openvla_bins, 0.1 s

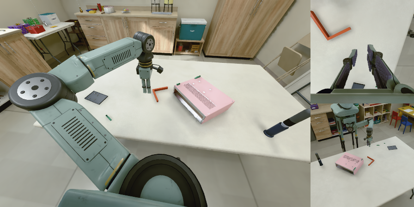R -45 -89 610, 1 66 75, -13 75 -65, 27. Base. Camera 578, 0 -66 -75

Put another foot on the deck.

112 132 125 127 133 133 56 128 128 128
